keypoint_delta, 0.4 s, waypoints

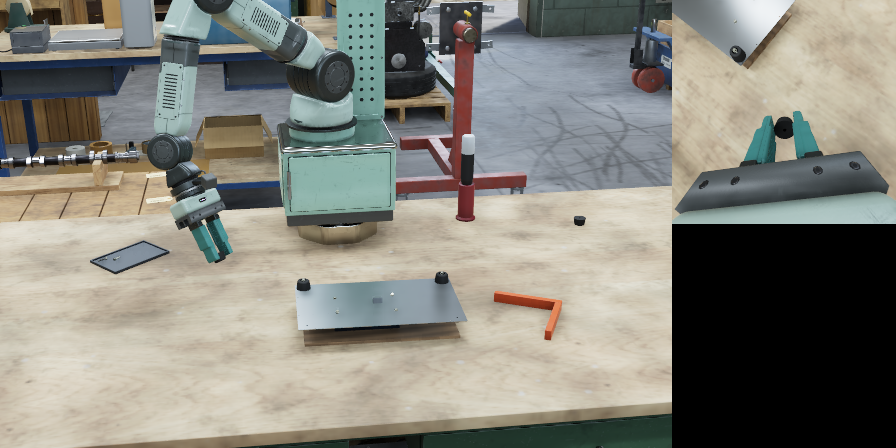R -247 734 1659, 41 86 -32, -61 0 -79, 27. Camera 838, -1 38 93, 100 2 0

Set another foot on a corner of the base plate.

R577531435564422453571422458
